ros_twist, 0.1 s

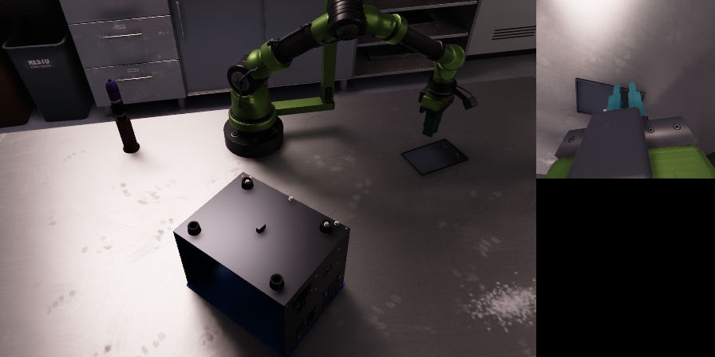R 99 479 804, 0 0 -100, -64 76 0, 14. Camera 1039 -63 1587, -72 7 -69, 13 99 -4

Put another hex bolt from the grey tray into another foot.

twist: {linear: {x: 0.023, y: 0.022, z: -0.018}, angular: {x: 0.00, y: 0.00, z: 0.00}}
gripper: {position: 0.014}
